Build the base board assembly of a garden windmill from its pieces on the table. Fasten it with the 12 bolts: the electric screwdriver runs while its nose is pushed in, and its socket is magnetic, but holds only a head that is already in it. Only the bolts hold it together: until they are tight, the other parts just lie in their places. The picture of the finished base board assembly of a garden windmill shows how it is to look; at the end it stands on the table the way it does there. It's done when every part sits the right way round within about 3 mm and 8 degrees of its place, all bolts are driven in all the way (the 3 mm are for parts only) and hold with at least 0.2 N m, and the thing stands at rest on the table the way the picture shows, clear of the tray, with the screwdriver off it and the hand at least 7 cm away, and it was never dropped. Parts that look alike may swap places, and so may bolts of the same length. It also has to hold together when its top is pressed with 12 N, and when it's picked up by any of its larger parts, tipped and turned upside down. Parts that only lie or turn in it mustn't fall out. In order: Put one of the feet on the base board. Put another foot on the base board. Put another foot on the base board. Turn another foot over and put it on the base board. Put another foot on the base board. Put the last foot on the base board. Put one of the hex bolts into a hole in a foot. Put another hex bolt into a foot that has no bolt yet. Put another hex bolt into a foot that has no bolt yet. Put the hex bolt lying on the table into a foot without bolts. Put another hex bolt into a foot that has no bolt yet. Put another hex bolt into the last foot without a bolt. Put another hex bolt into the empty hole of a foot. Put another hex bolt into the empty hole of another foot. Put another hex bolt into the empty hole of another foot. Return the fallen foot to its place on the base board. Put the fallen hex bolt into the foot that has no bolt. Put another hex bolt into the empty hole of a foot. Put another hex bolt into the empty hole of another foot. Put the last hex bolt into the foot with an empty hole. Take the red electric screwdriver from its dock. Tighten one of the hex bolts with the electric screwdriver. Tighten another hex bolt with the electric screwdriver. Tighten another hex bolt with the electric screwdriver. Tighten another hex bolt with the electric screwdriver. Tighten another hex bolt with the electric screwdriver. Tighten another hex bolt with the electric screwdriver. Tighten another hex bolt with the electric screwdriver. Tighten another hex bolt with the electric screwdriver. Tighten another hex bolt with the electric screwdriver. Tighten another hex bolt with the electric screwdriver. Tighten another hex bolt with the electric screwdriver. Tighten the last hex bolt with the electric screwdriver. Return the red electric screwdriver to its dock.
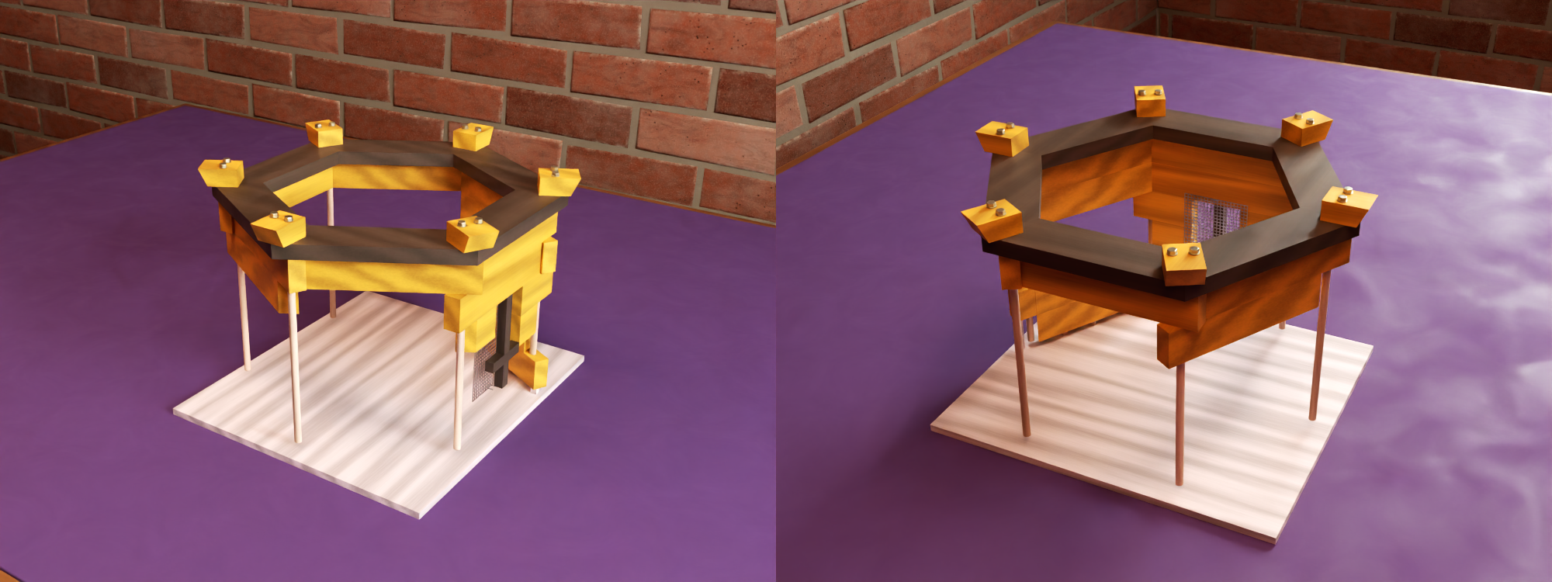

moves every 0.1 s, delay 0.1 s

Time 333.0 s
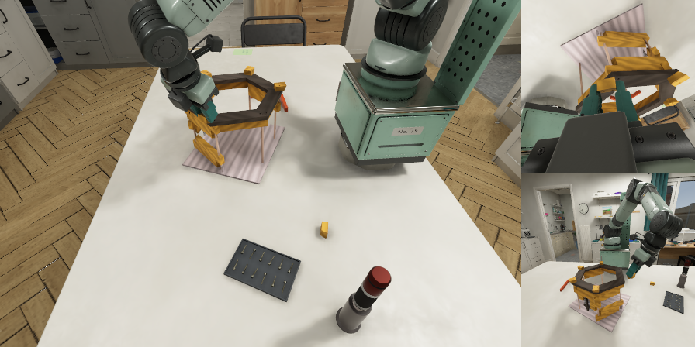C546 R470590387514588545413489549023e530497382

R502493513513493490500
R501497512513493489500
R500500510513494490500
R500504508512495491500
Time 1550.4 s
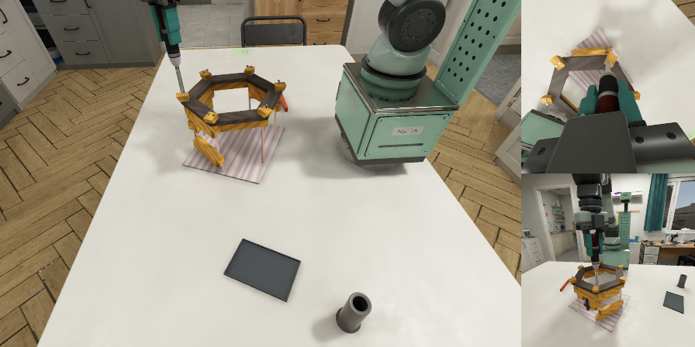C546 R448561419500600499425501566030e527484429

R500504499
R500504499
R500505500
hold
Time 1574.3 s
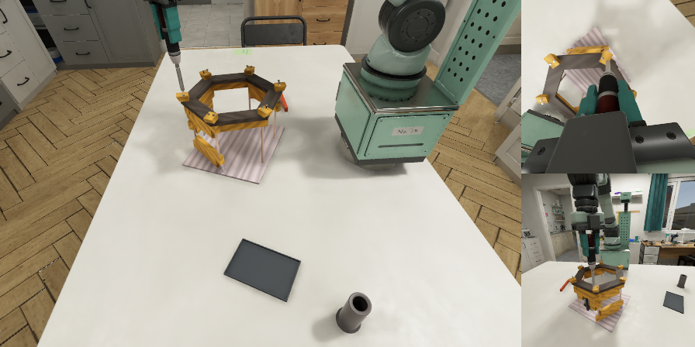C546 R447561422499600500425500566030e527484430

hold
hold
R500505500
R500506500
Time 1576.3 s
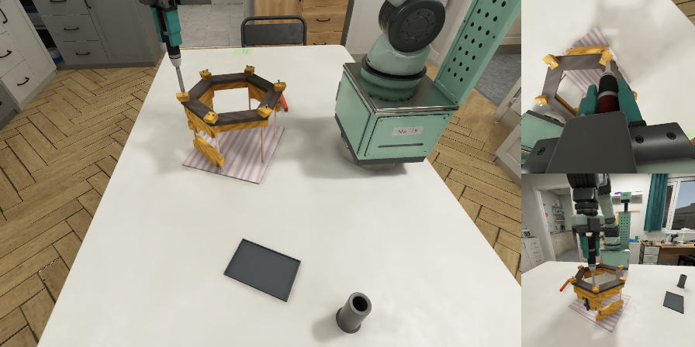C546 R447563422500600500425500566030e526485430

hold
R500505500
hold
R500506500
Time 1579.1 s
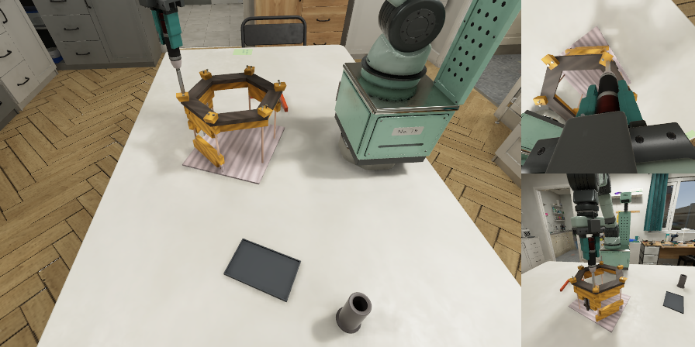C546 R447564422500600500425500566030e526485430

hold
hold
hold
hold
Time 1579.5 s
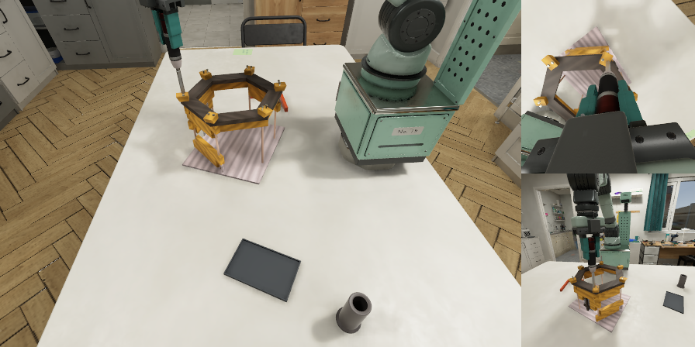C546 R447564422499600500425500566030e526485430

hold
hold
hold
hold
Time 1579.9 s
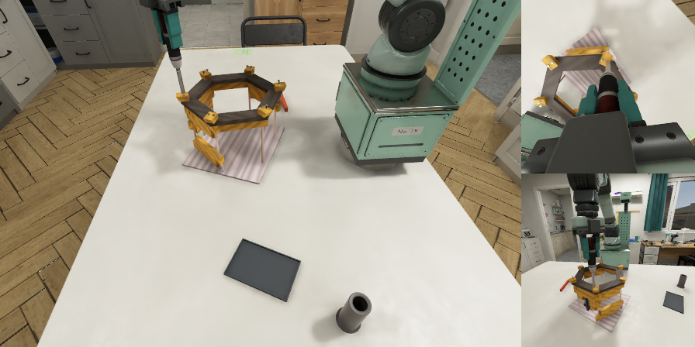C546 R447564422499600500425500566030e526485430

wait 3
R500505500
R500503500
R500501500
R500501500500498500500
R500500500500497500500
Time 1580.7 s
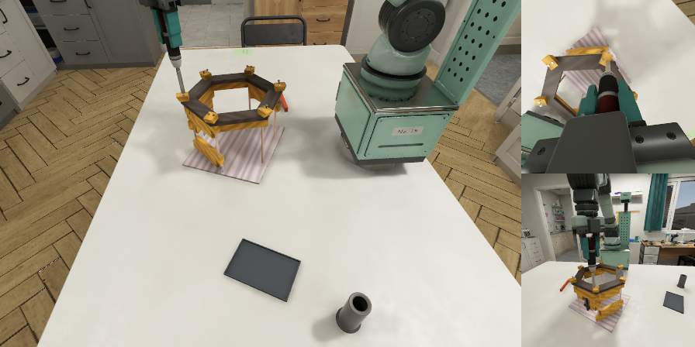C546 R447563422500600500425500566030e526485430

R500500500500498500500
R500499500500498500500
R500498500
R500497500499499500500
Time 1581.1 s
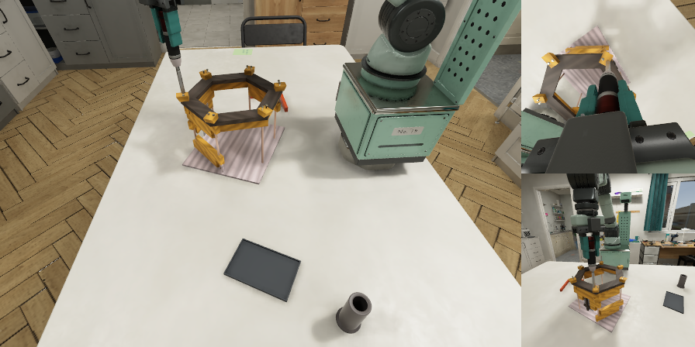C546 R447563422500600500423500563030e526485430

R500496500
hold
R500498499500500500500
hold
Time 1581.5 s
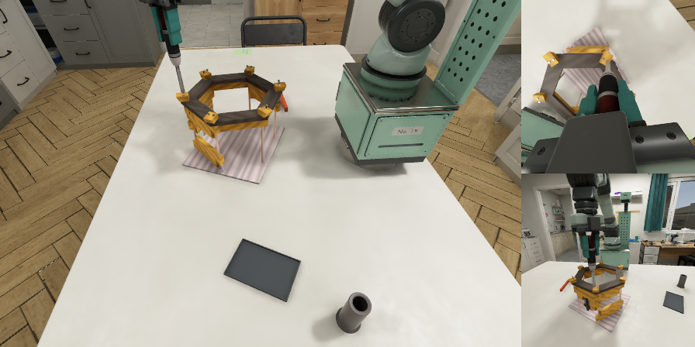C546 R447562422500600499422501563030e526485431

hold
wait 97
R500498500
R500493501
R501487504
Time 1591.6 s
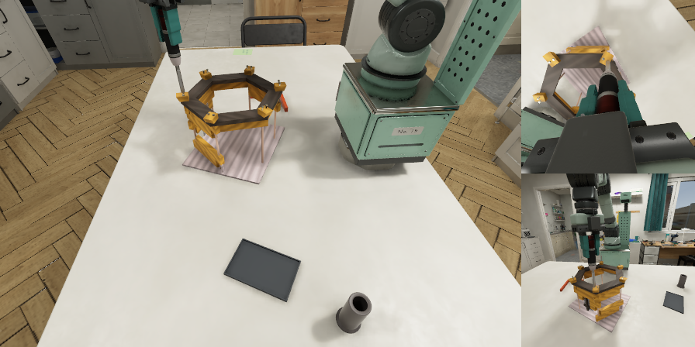C546 R447562422500600499422500563030e526485431

R505485515500501500500
R509487526500502500500
R511491534500503500500
R513496537
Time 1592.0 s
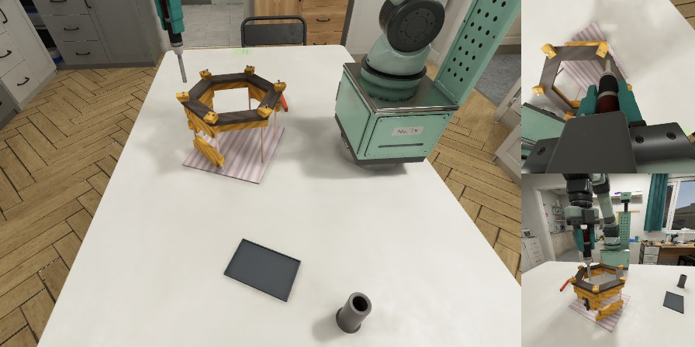C546 R450556430500600499424500564030e530481434

R513499539500502500500
R512502535
R510504529
R507506521
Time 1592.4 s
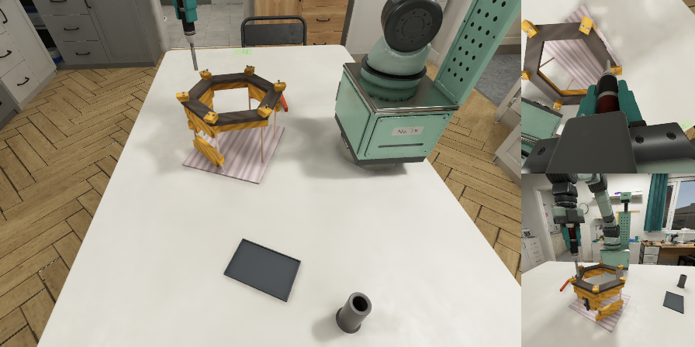C546 R455556444500600499425500566030e534479439

R505507514
R503506508
hold
R500501501
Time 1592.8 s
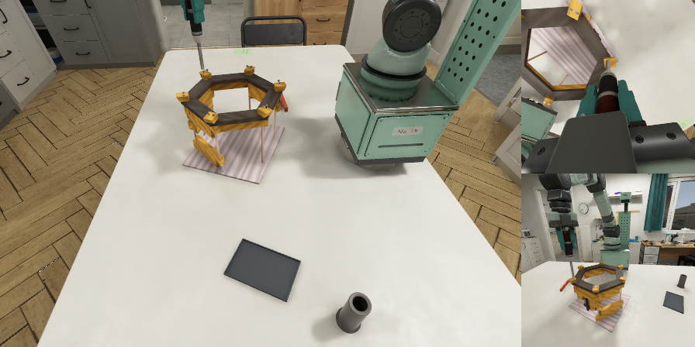C546 R457559451500600499425500566030e535478442

hold
hold
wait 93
R500500501
R500501501
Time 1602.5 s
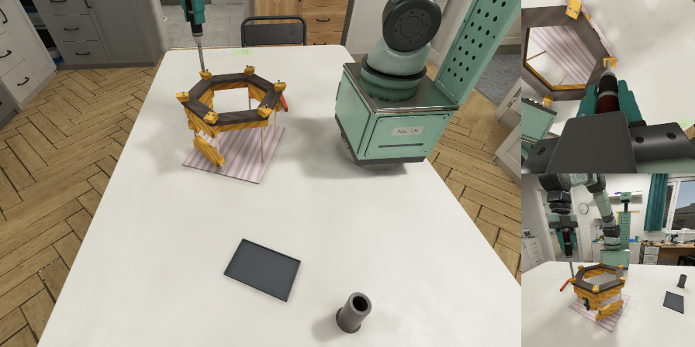C546 R457560451500600499425500566030e535479442

hold
hold
R500500500
hold
R500500499
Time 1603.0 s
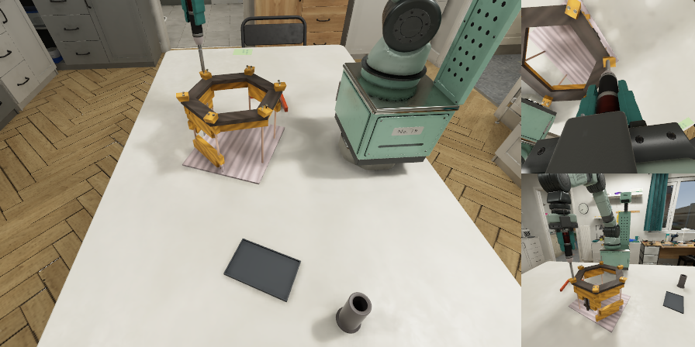C546 R457560451500600499425500566030e535479442

R500500500
R500500500
hold
R500500500
hold
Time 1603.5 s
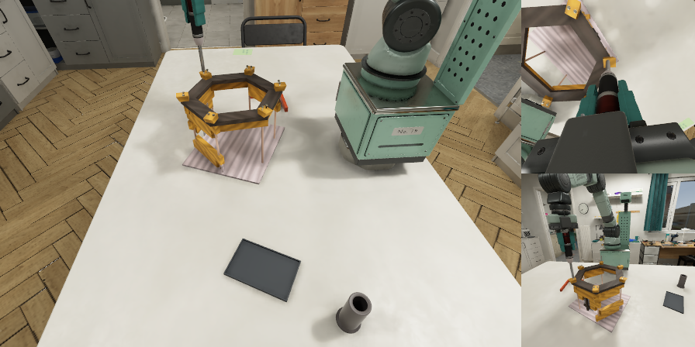C546 R457561451500600499425500566030e535479442

hold
hold
hold
hold
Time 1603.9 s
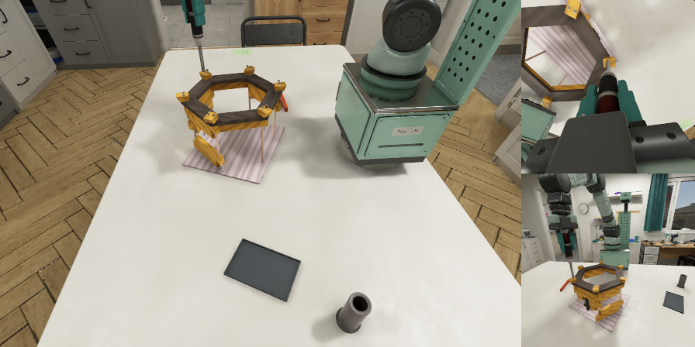C546 R457561451500600499425500566030e535479442

hold
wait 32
R499499500
hold
hold
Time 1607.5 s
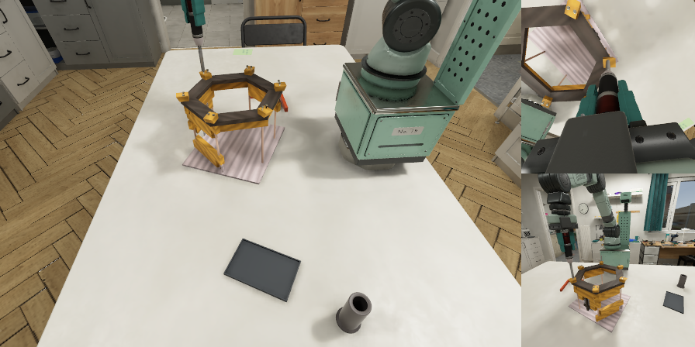C546 R457561451500600499425500566030e535479442

hold
hold
hold
hold
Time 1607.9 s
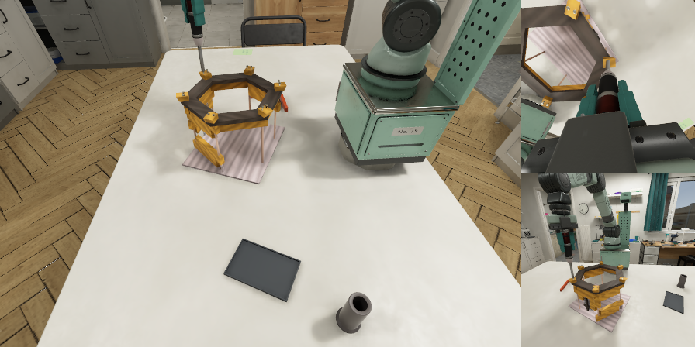C546 R457561451500600499425500566030e535479442

hold
hold
hold
hold
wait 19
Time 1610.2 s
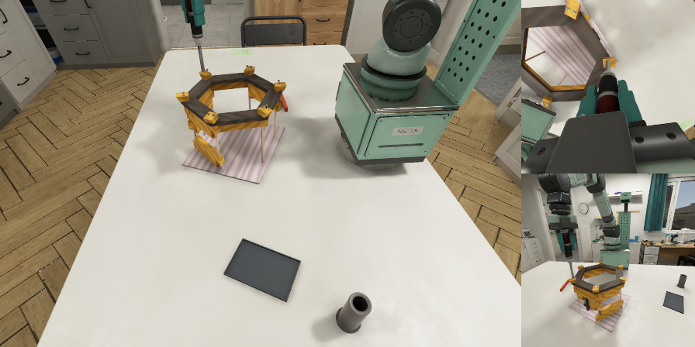C546 R457561451500600499425500566030e535479442

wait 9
R500502500
R500504500
R500505500
R500506500
hold
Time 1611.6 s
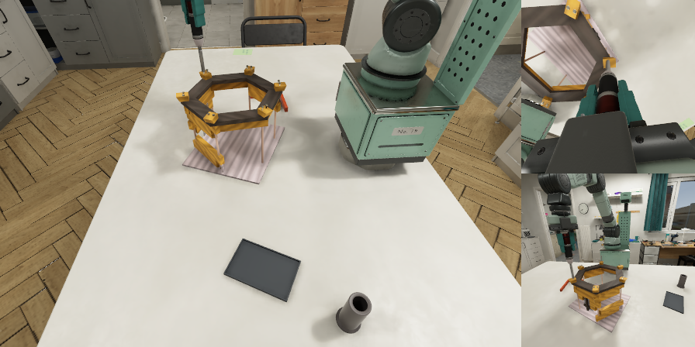C546 R457562451500600499425501566030e534479442

R500504500
R500505500
hold
hold
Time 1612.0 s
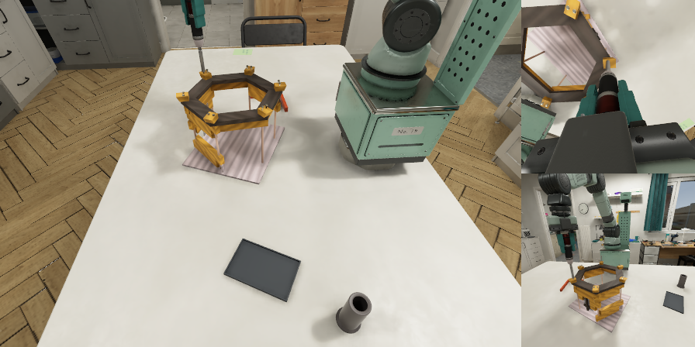C546 R457562451500600499425501566030e534479442

hold
R500505500
hold
hold
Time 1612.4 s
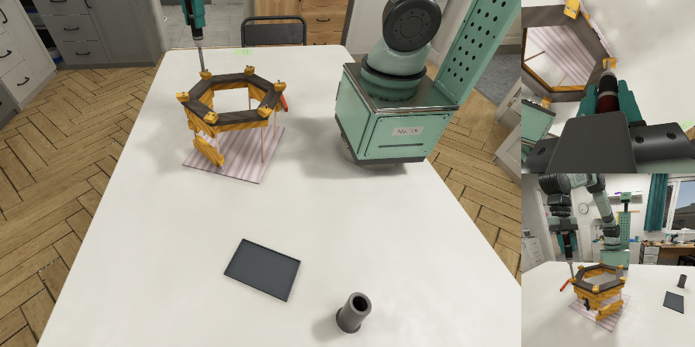C546 R457562451500600499425501566030e534479442

R500505500
hold
hold
hold
